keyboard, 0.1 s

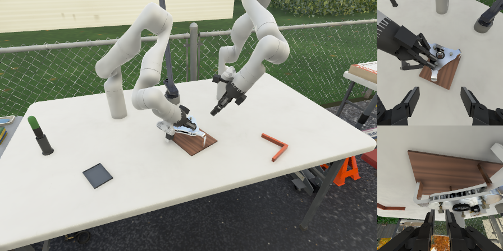R 6 566 804, 47 72 51, -74 0 68, 21. L 120 465 789, -49 84 25, 46 0 89, 76. Camera 679, 0 58 82, 100 0 0

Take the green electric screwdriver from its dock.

R> a1 r5 s1
